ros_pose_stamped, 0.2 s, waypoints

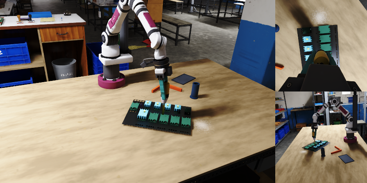R 458 113 129, 15 14 -98, 68 -74 0, 37. Camera 1222 -380 621, -80 37 -47, 41 91 2
pose: {position: {x: 0.4576, y: 0.1125, z: 0.1285}, orientation: {x: -0.927, y: -0.362, z: -0.096, w: 0.036}}
gripper: {position: 0.0370}

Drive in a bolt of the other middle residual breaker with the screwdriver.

pose: {position: {x: 0.4570, y: 0.1127, z: 0.1265}, orientation: {x: -0.927, y: -0.362, z: -0.095, w: 0.038}}
gripper: {position: 0.0009}
